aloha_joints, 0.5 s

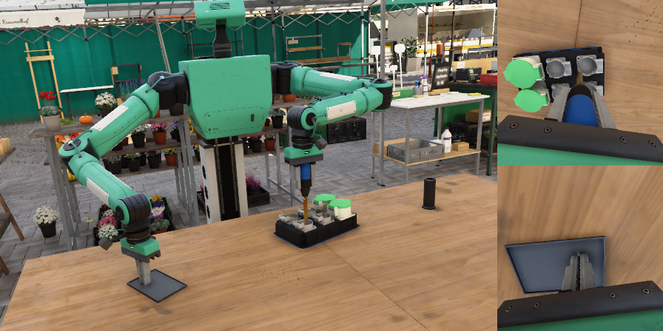R joints 47 54 -64 82 -113 77 82, 596 -428 15, 0 0 -100, -84 -55 0, 3. L joints 80 32 -90 105 80 -87 73, 542 94 185, 0 1 -100, -1 -100 -1, 36. Torso joints 679. Base. Camera 1671 -445 600, -92 29 -27, 32 94 -7
[1.391, 0.551, -1.570, 1.831, 1.395, -1.522, 1.277, 0.33, 0.822, 0.938, -1.112, 1.432, -1.970, 1.343, 1.432, 0.02, 0.679, 0.000, 0.000, 0.000]

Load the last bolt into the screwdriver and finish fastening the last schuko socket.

[1.385, 0.550, -1.577, 1.833, 1.377, -1.513, 1.282, 0.00, 0.822, 0.937, -1.113, 1.429, -1.970, 1.344, 1.431, 0.00, 0.679, 0.000, 0.000, 0.000]
